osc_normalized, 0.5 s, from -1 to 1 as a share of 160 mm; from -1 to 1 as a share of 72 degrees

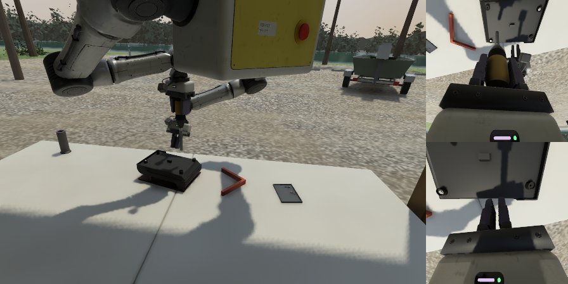R 417 -30 865, -18 38 -91, 77 63 11, 9. L 311 2 1058, -1 0 -100, 96 29 -1, 37. Base. Camera -399 413 1287, 72 -57 -40, -61 -79 3

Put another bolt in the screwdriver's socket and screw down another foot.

[-0.585, -0.392, 0.002, 0.002, -0.179, 0.252, 0.79, -0.001, 0.152, 0.032, 0.000, 0.000, 0.000, 0.43, 0.000, 0.000, 0.000]
